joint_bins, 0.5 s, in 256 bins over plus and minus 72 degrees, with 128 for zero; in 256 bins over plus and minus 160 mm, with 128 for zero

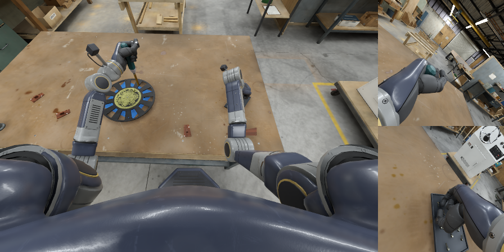R joints -6 34 5 71 -37 -89 64, 577 -280 758, 1 0 -100, 40 -91 0, 1, tips 17 35 106, 18 58 107, 6 44 75, -10 40 66, -21 39 60. L joints 60 39 -61 95 69 -26 53, 626 197 1022, 50 -86 -10, -87 -49 -10, 0, tips 34 -65 102, 20 -41 66, 5 -39 66, -10 -33 62, -22 -32 59. Torso joints 511. Base. Head 0 64. Camera 96 1 1351, 44 0 -90, 0 -100 0

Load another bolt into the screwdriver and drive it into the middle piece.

129 125 128 133 128 127 126 3 128 127 128 128 129 128 128 128 128 128 128 128 128 128 128 128 128 128 128 128 128 128 0 128 128 128 128 128 128 128 128 128 128 128 128 128 128 128 128 128 128 128 128 128
